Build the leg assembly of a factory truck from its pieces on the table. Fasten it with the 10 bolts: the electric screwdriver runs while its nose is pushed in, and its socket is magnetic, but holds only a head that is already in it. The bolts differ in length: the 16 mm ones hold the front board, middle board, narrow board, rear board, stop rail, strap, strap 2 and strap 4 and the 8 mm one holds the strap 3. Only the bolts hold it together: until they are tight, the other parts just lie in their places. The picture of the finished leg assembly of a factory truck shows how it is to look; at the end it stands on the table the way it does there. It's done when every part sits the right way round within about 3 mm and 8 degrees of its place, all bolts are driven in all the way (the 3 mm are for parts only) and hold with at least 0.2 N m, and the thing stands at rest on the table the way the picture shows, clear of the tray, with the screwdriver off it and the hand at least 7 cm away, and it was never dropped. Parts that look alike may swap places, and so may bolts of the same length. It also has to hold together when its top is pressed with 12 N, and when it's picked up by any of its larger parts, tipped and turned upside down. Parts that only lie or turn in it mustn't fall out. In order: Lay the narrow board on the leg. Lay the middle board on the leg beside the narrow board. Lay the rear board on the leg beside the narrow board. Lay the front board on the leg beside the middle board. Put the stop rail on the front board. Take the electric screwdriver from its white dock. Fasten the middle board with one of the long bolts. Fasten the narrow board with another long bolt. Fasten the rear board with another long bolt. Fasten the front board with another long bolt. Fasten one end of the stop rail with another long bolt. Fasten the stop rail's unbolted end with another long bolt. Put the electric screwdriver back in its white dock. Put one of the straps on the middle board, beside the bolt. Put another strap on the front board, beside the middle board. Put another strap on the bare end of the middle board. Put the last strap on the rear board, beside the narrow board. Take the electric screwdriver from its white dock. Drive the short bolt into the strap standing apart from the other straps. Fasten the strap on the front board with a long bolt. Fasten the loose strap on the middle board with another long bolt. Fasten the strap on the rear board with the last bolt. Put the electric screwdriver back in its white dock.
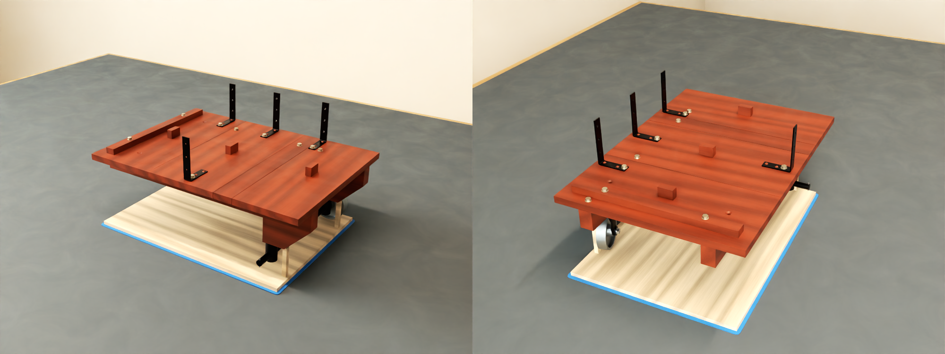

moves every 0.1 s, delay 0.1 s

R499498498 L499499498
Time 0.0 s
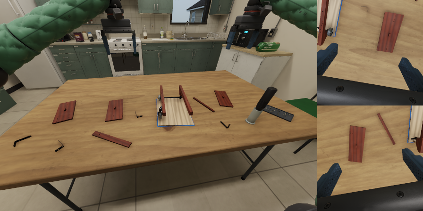C537 R598525406499600500401499485110e663525312 L452528392500600500401500484110e357527329

hold
R499498499 L499499499
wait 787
R499499498e499497503
hold
Re500493503 L499499498e501498503
hold
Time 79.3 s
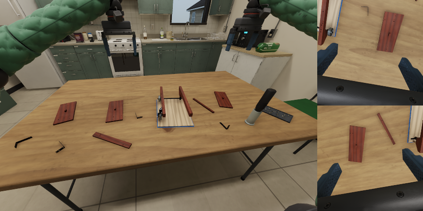C537 R598528405499600500401499486110e664526311 L452531392500600500401500484110e357529329

Re500491503 Le500496503
Re500492502
Re501489502 Le500493502
Re501491502
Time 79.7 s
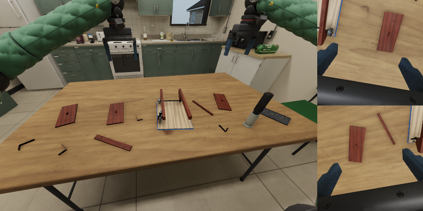C537 R598535405500600500401500485110e665528310 L452537392500600500401500484110e355532328

Re500489502
R499499499e500488502 Le500495503
Re500487502 Le500494502
Re501486502 Le500492502
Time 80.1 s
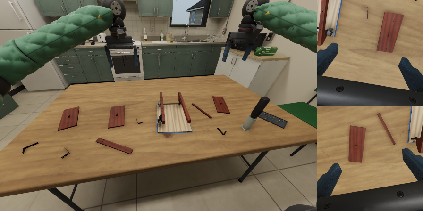C537 R598542405500600500401500485110e666531309 L452544392500600500401500484110e354536328

Re501486501 Le500493502
Re501485501 L499499499e500492502
Re501485502 Le500492502
Re500484502 Le500492502
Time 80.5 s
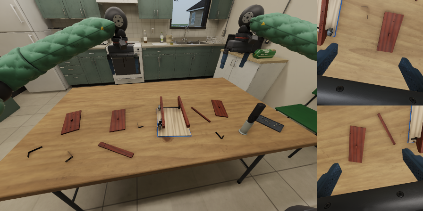C537 R598552405500600500401499486110e668534307 L452554392500600500401500484110e352541327

Re500484502 Le500492502
Re500484502 Le500491502
Re500483502 Le500491502
Re500483502 Le501491502
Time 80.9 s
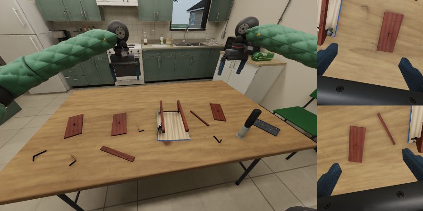C537 R598562405500600500401499486110e670537305 L452564392500600500401500484110e350546326

Re500483503 Le501491502
Re499483504 Le501491502
Re499483504 Le501491501
Re499484504 Le501492501
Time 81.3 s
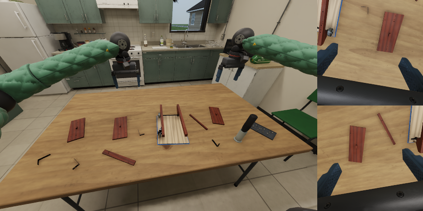C537 R598571405500600500401500485110e671540304 L452574392500600500401500484110e349551326

Re499484504 Le502492502
Re498484504 Le502492502
Re498485505 Le502492502
Re498487505 L499498498
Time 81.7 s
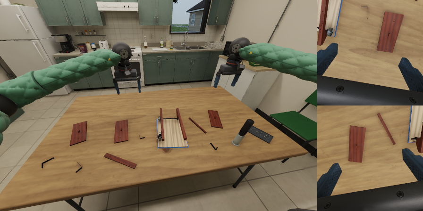C537 R598580405500600500401500485110e671542303 L452582391500600500401500484110e348556325

Re498486506
Re497487506
Re497488506
hold
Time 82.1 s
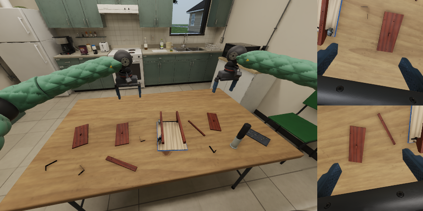C537 R598588405500600500401500486110e672545302 L452591391500600500401500484110e347560324

Re497490506
R499498498
Re497490506
L499499498
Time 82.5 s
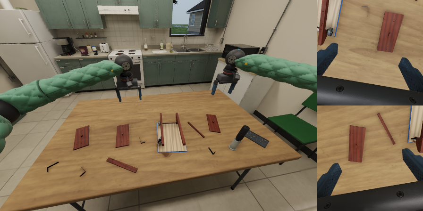C537 R598593405500600500401499486110e672546302 L452595391500600500401500484110e347562324

R499496499
hold
Re496496507
hold
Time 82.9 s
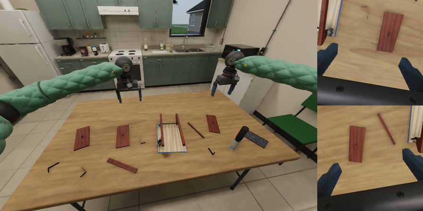C537 R598594405499600500401499486110e672546302 L452596391500600500401500484110e347563324

hold
hold
hold
hold
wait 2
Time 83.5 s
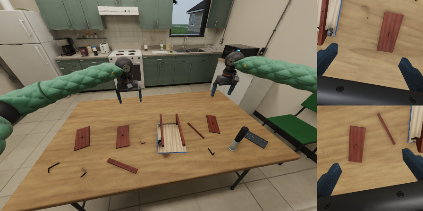C537 R598594405499600500401499486110e672546302 L452597391500600500401500484110e347563323

R498498498 L498498498 B500499500
R496498498 L497498498 B500498500
R495498498 L495498498 B500496500
R494498498 L494499498 B500495500
R493498498 L493499498 B500494500
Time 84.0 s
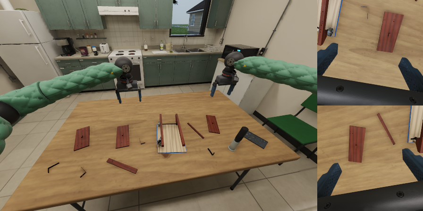C537 R596594405500600500401500486110e672546302 L451597391500600500401500484110e347563323

R491498497 L492499497 B500492500
R490497497 L490498497 B500491500
R490497497 L489498497 B500490500
R488498497 L488498497 B500489500
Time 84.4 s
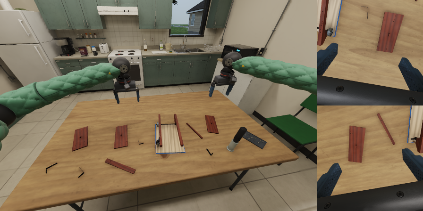C537 R593594404500600500401499486110e672546304 L448597391500600500401500484110e344563321

R486498497 L487499497 B500488500
R486498497 L486499497 B500487500
R486498496 L485498496 B500486500
R484498496 L484498496 B500485500
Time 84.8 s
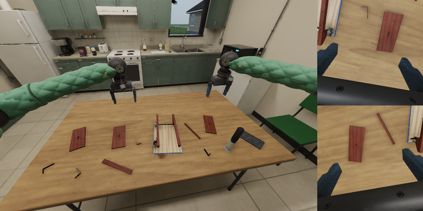C537 R588594404500600500401500486110e671546307 L443597390500600500401500484110e341563317

R484498496 L484498496 B500484500
R483498496 L483499496 B500483500
R483499496 L483498496 B500483500
R482499496 L482498496 B500483500
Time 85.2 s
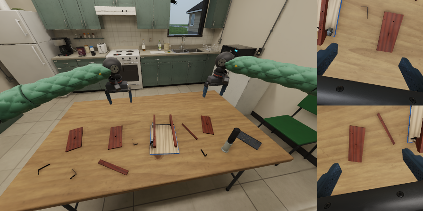C537 R582594403500600500401500486110e669545310 L436597389500600500401500485110e337563313

R481498495e490496515 L482498496 B500483500
R480497495 L481499495 B500482500
R482498496 L482499496 B500483500
R482499496 L481499496 B500482500
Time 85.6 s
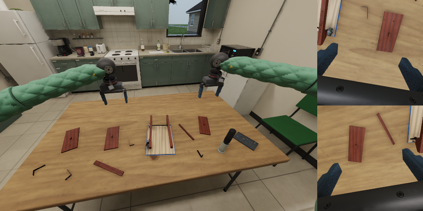C537 R574595401500600500401500485110e666545314 L429597388500600500401500484110e332564308

R482498496 L482498496 B500482500
R482498496 L482499496 B500482500
R483498496 L483499496 B500483500
R482498496 L482499496 B500484500
